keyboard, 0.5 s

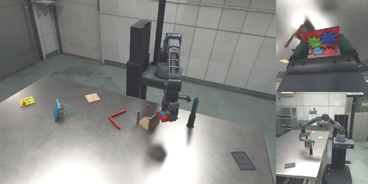R 209 710 884, 0 100 -1, 35 -1 -94, 87. Base. Camera 872, 3 54 84, 100 -5 0

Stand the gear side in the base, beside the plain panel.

> a39 r20 w36 e21 l1 x10
